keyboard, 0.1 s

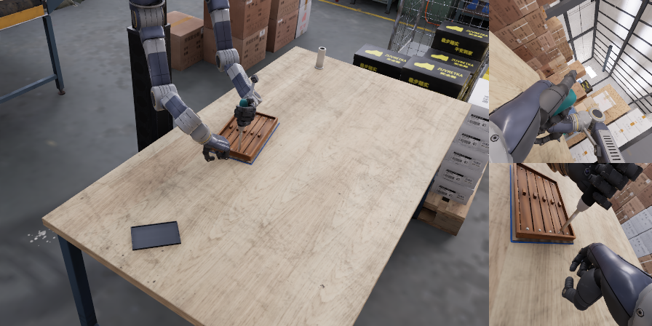R -29 1053 1329, 0 100 0, 88 0 47, 4, tips 18 33 106, 18 61 108, 6 44 75, -10 40 66, -21 39 60. L 17 888 1415, -75 -27 -61, -65 11 75, 0, tips 65 -96 78, 21 -38 82, 5 -30 69, -11 -28 64, -29 -46 75. Base. Camera 1115, 4 62 78, 100 -7 0

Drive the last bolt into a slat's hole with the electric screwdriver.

-
